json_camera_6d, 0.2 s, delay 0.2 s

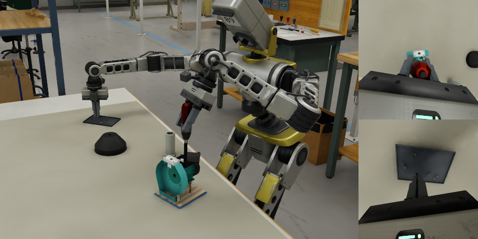R -380 -27 1851, 0 93 38, 100 -1 2, 3. L 12 16 1198, -45 89 13, -46 -35 82, 30. Base. Camera 724, 1 -93 -38
{"right": {"position": [-0.380, -0.027, 1.851], "rotation": [-0.024, -0.377, 0.926, 1.000, -0.006, 0.024], "gripper": 0.003}, "left": {"position": [0.012, 0.016, 1.198], "rotation": [-0.768, -0.306, -0.563, -0.459, -0.350, 0.816], "gripper": 0.030}, "base": [0.000, 0.000, 0.000]}

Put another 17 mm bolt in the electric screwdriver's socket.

{"right": {"position": [-0.353, -0.027, 1.797], "rotation": [0.222, -0.283, 0.933, 0.972, -0.012, -0.235], "gripper": 0.005}, "left": {"position": [0.000, -0.007, 1.199], "rotation": [-0.772, -0.304, -0.558, -0.461, -0.336, 0.821], "gripper": 0.020}, "base": [0.000, 0.000, 0.000]}
